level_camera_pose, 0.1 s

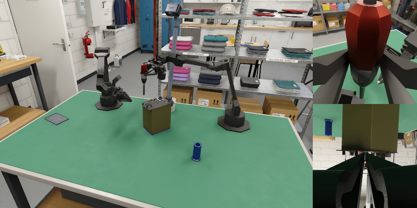R -158 546 1126, 91 38 -16, 13 9 99, 2. L -70 377 1124, -70 32 -64, -68 -2 73, 33. Camera 1507, 0 45 89, 100 0 0
R461636532591538484513509599002 L483594531430532436432498573033

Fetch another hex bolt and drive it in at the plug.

R451640531587547485506519598000 L483594531430532436432498574023
